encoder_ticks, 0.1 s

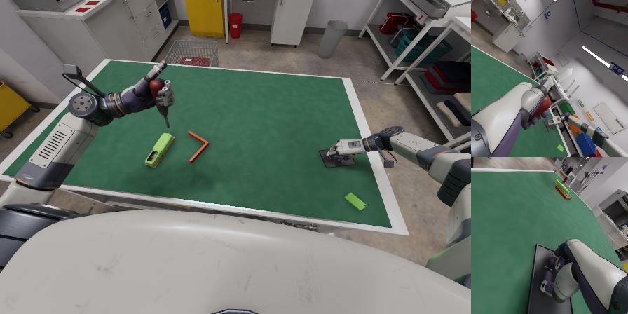R joints 65 47 -104 41 -29 69 61, 548 -399 -1, 3 9 -100, 4 100 9, 6, tips 18 32 106, 18 62 107, 6 44 74, -10 40 66, -21 39 59. L joints -6 58 9 115 137 -46 20, 447 229 370, -16 -99 1, -99 16 0, 0, tips 64 -97 78, 21 -36 83, 5 -30 73, -11 -29 69, -29 -45 77. Torso joints 723. Base. Head 9 60. Camera 115 11 658, 50 7 -87, 15 -99 0
2793,2584,860,2511,1713,2828,2743,6,18,32,106,18,62,107,6,44,74,-10,40,66,-21,39,59,1984,2703,2145,3360,3605,1522,2278,0,64,-97,78,21,-36,83,5,-30,73,-11,-29,69,-29,-45,77,723,0,0,2048,2146,2730

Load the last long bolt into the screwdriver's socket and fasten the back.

2786,2576,862,2495,1717,2835,2736,5,17,33,107,18,60,108,6,44,75,-10,40,66,-22,39,60,1988,2708,2141,3360,3603,1524,2281,0,64,-96,80,21,-38,74,5,-34,67,-11,-31,65,-29,-44,75,723,0,0,2048,2145,2730
